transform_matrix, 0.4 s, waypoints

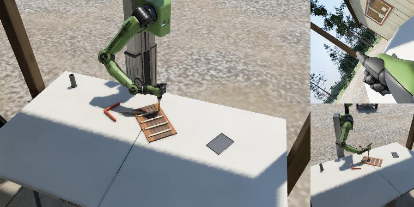R 357 -247 202, 38 92 9, 92 -39 7, 0, tips 66 95 80, 23 34 63, 5 31 58, -11 30 58. Base. Camera 1180 -1316 1197, -50 57 -65, 76 65 -1
matrix: -0.097 0.919 0.383 0.357 -0.060 -0.389 0.919 -0.247 0.993 0.066 0.093 0.202; gripper: 0.000; thumb: 0.066 0.095 0.080; index: 0.023 0.034 0.063; middle: 0.005 0.031 0.058; ring: -0.011 0.030 0.058
base: 0.000 0.000 0.000

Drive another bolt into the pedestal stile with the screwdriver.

matrix: -0.207 0.918 0.338 0.333 -0.062 -0.357 0.932 -0.246 0.976 0.172 0.131 0.205; thumb: 0.064 0.096 0.080; index: 0.022 0.039 0.060; middle: 0.005 0.036 0.056; ring: -0.011 0.033 0.053
